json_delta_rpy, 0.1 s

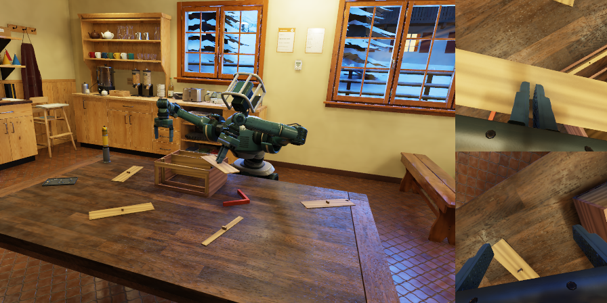R 371 -359 954, 0 1 -100, 0 100 1, 110. L 544 171 968, 39 -20 -90, -46 -89 0, 7. Base. Camera 1606 895 1369, -81 -52 -27, -55 83 5

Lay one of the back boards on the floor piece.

{"left": {"position": {"x": -3.6, "y": -22.9, "z": 0.6}, "rotation": {"roll": 0.4, "pitch": 0.1, "yaw": -3.6}, "grip": 0.00}}
